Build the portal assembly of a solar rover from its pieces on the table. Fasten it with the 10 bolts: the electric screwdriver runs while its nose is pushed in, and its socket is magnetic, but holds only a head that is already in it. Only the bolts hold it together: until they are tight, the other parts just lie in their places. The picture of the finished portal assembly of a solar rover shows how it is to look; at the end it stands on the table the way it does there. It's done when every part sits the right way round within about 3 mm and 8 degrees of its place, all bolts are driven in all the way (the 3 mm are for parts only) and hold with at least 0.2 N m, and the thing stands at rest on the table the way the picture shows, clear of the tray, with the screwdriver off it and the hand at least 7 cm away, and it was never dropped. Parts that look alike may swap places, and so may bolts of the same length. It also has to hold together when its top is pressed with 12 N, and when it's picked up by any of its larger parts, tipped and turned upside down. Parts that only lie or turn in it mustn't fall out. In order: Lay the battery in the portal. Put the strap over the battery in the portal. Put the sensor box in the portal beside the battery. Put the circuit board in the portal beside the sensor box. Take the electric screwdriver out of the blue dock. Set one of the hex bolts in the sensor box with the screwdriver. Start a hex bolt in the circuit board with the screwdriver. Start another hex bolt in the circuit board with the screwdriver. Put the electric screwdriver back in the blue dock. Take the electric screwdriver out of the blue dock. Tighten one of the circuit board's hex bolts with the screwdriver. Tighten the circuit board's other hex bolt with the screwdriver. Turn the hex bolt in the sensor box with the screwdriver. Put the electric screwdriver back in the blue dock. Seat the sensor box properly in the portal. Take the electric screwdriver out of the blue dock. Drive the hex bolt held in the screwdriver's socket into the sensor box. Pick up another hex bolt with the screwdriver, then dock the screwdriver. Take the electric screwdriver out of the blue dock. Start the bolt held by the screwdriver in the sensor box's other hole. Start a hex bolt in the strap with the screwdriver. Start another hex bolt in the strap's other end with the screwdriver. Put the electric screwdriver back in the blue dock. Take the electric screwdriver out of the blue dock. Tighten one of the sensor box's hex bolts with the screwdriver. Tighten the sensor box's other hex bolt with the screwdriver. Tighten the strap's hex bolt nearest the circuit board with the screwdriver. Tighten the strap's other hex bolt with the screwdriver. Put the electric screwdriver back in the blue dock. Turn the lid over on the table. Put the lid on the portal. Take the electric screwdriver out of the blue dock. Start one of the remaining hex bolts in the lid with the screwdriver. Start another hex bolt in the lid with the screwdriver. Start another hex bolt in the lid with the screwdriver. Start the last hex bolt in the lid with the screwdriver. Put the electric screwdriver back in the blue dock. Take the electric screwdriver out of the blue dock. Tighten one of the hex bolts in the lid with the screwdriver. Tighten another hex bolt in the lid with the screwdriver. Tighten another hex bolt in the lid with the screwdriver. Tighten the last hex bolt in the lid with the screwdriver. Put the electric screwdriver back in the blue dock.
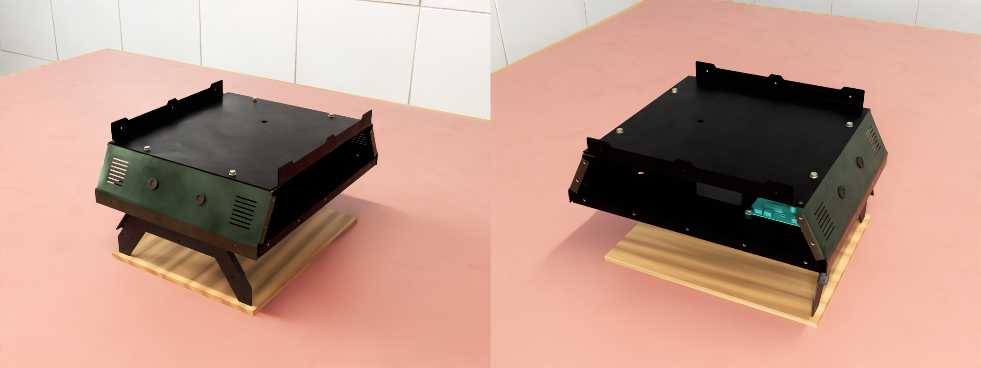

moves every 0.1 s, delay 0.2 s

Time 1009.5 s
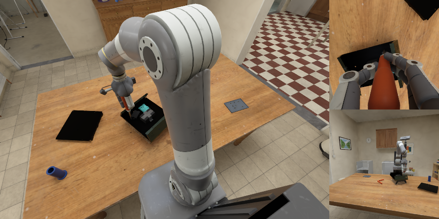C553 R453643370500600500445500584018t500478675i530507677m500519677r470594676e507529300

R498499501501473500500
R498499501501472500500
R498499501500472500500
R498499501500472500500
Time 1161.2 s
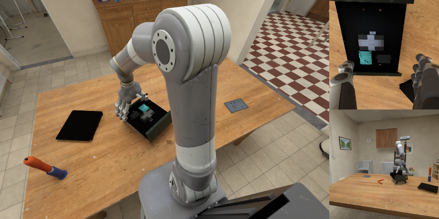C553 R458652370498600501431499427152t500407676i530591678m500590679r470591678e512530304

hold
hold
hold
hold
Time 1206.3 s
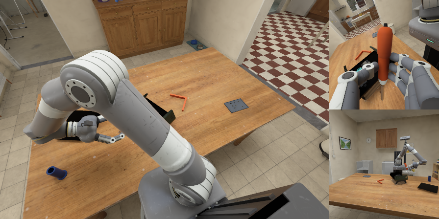C553 R453640330587540528512538408023t500475675i530522678m500522678r470522678e468548303

R503482521501483490500
R501483519501484489500
R500482519501484489500
R500482519501484490500
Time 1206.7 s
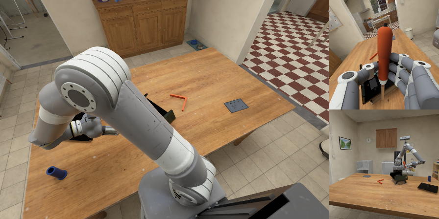C553 R455632340581529551539537416023t500475675i530522678m500522678r470522678e471544297

R500484518502485490500
R498487518502485489500
R494491516501485488500
R493495512501486488500
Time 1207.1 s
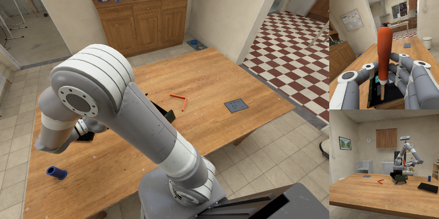C553 R455624349571516569563530429023t500475675i530522678m500522678r470522678e474541293

R492499510501487488500
R492501509501487487500
R492502510501486487500
R494502509501487488500e497502501
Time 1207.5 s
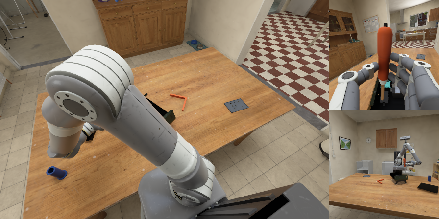C553 R452622356554502584583516447023t500475675i530522678m500522678r470522678e473541290

R495506507501490490500
R496511505501492493500
R497517503500495496500
R499521502500497498500
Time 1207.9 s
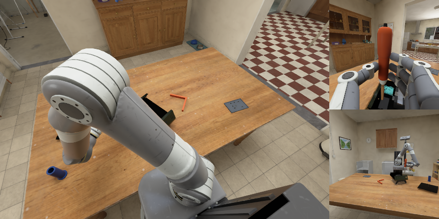C553 R449623360539493592592502461023t500475675i530522678m500522678r470522678e471542290

R500525501
R499527500
R500521500e485516509
R501514500
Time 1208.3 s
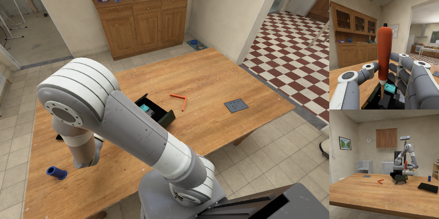C553 R448633361534491594594499466023t500475675i530522678m500522678r470522678e464548293

R501506500
R501501500
hold
hold
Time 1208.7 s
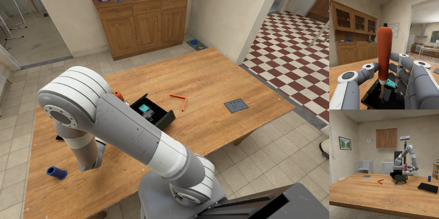C553 R448640361534491594594499466023t500475675i530522678m500522678r470522678e459553295

hold
hold
R500500500
hold
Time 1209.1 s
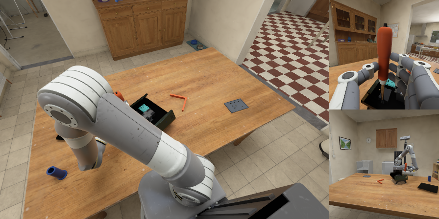C553 R448640361534491594594499466023t500475675i530522678m500522678r470522678e460553295

hold
hold
hold
hold
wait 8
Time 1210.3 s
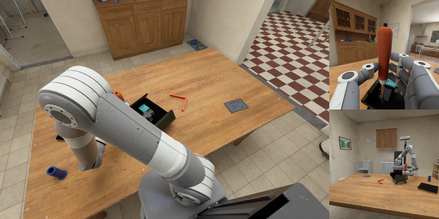C553 R448640361534491594594499466023t500475675i530522678m500522678r470522678e459553295

hold
hold
hold
hold
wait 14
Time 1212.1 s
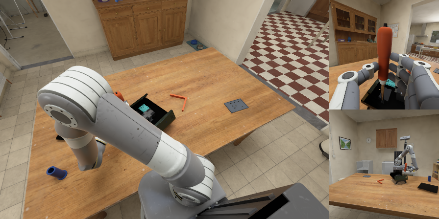C553 R448640361534491594594499466023t500475675i530522678m500522678r470522678e459553295

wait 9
Rm500486495
hold
hold
hold
hold
hold
hold
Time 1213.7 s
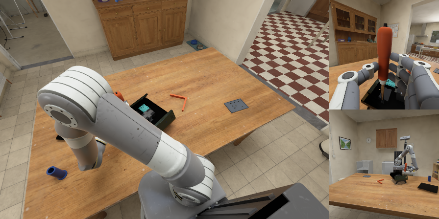C553 R448640361534491594594499466023t500475675i530522678m500521678r470522678e459553295

hold
hold
R501500500
R502502499499500500500
R503502499498500500500
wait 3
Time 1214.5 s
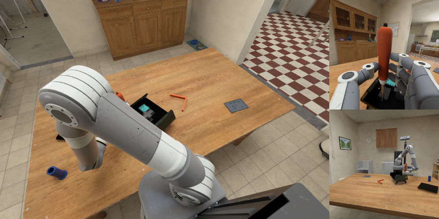C553 R449641361534493594594498466023t500475675i530522678m500521678r470522678e460552296

hold
hold
hold
hold
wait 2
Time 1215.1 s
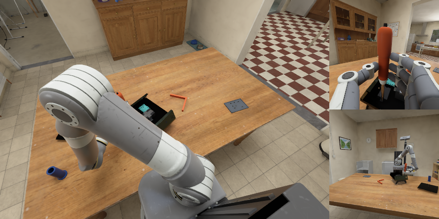C553 R449641361534493594594498466023t500475675i530522678m500521678r470522678e460552296

hold
hold
hold
hold
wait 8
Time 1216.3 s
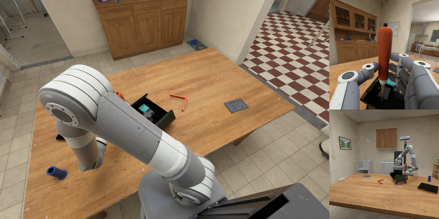C553 R449641361534493594594498466023t500475675i530522678m500521678r470522678e460552296

hold
hold
hold
hold
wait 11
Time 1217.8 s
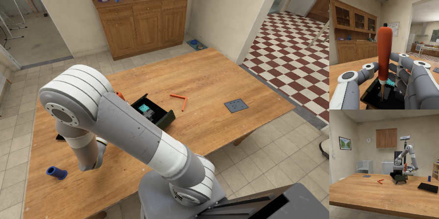C553 R449641361534493594594498466023t500475675i530522678m500521678r470522678e460552296

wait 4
R499500500
R498501501
hold
hold
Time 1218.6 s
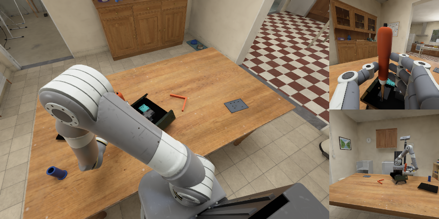C553 R449641361534493594594498466023t500475675i530522678m500521678r470522678e460553296

hold
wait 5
R501501501
R502504502
R501504503
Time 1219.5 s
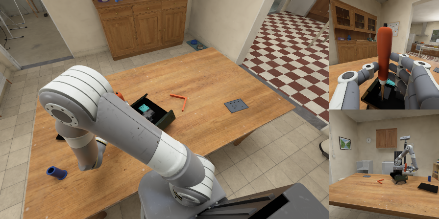C553 R448641361534493594594498466023t500475675i530522678m500521678r470522678e460553296

hold
hold
R500500499
R501500500499500501500
R503499502498500503500
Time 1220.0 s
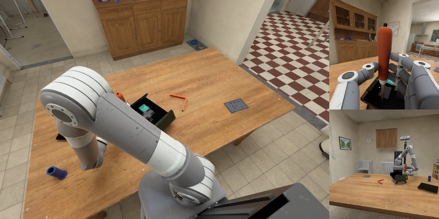C553 R448643362534493594594498466023t500475675i530522678m500521678r470522678e459554297

R505497504497500503500
R505497504497500503500
R503498502
R501499501499500501500
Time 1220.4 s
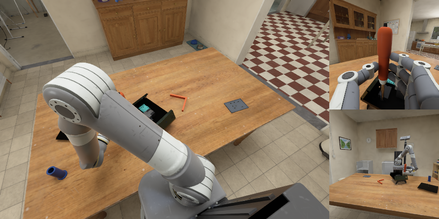C553 R450642362534497594594500466023t500475675i530522678m500521678r470522678e461552298

hold
hold
hold
hold
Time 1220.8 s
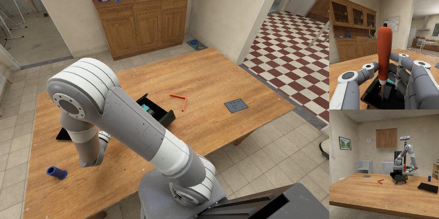C553 R450642363534500594594501466023t500475675i530522678m500521678r470522678e463550299

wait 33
R500500500
R500501500
R500501500
R500501500
R501502500
hold
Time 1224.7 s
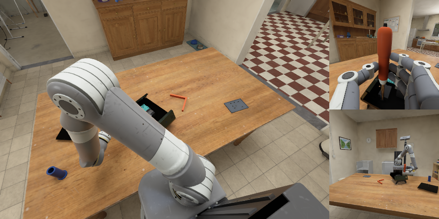C553 R450643363534500594594501466023t500475675i530522678m500521678r470522678e463551299

R500502500
hold
hold
hold
